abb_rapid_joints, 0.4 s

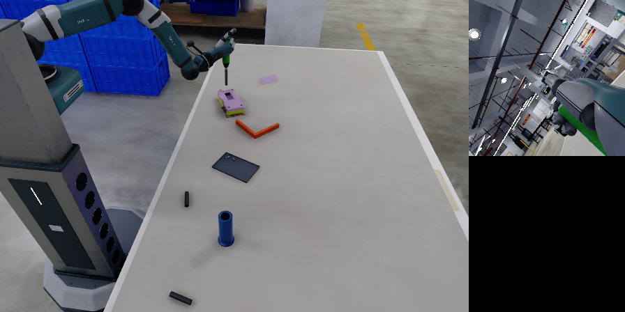R joints 48 73 81 -81 92, 588 -528 1043, 95 -15 26, -20 -97 16, 0, tips 67 94 80, 22 39 73, 5 36 71. Torso joints 710. Base. Camera -753 -730 1551, 74 10 -66, 13 -99 0
MoveAbsJ [47.6,72.7,80.6,-80.6,91.8], vmax, fine, tool0;
g_MoveTo 0.0;
Set_thumb [67.2,94.2,79.6];
Set_index [21.6,38.7,73.1];
Set_middle [5.1,36.3,70.7];
Set_torso [710.3];
Set_base [0.0,0.0,0.0];

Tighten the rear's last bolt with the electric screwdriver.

MoveAbsJ [48.0,72.2,87.7,-90.3,96.3], vmax, fine, tool0;
Set_thumb [64.9,95.5,80.0];
Set_index [22.6,40.1,66.5];
Set_middle [5.5,39.5,62.6];
